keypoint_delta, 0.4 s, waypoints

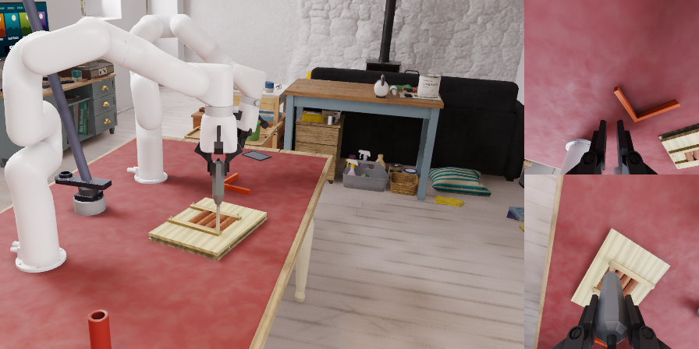R -104 473 1317, 0 100 -1, -100 0 -8, 33. L -64 564 1870, -22 97 -13, 53 0 -85, 13. Camera 713, 1 35 94, 100 -4 0

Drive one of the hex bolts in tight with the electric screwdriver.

R499505500487500499513500501
